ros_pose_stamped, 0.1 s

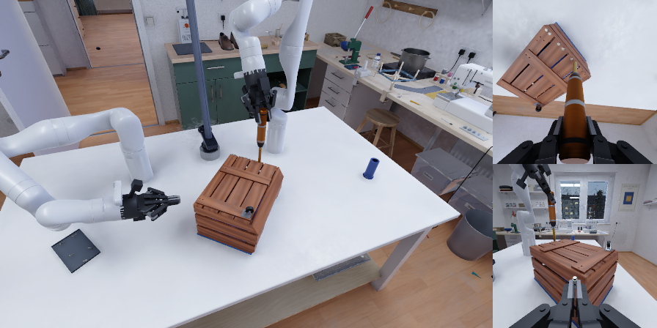R 419 -225 182, 0 99 -16, 100 0 0, 2. L 310 127 368, 48 6 -88, -14 99 -1, 31. Camera 1016 -216 807, -71 29 -64, 36 93 3
right_pose: {position: {x: 0.4194, y: -0.2246, z: 0.1824}, orientation: {x: -0.538, y: -0.539, z: -0.459, w: 0.457}}
right_gripper: {position: 0.0021}
left_pose: {position: {x: 0.3104, y: 0.1267, z: 0.3676}, orientation: {x: -0.068, y: 0.966, z: 0.013, w: 0.249}}
left_gripper: {position: 0.0306}

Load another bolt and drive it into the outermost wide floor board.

right_pose: {position: {x: 0.4200, y: -0.2228, z: 0.1831}, orientation: {x: -0.536, y: -0.535, z: -0.464, w: 0.459}}
right_gripper: {position: 0.0015}
left_pose: {position: {x: 0.3100, y: 0.1277, z: 0.3628}, orientation: {x: -0.068, y: 0.966, z: 0.016, w: 0.247}}
left_gripper: {position: 0.0011}
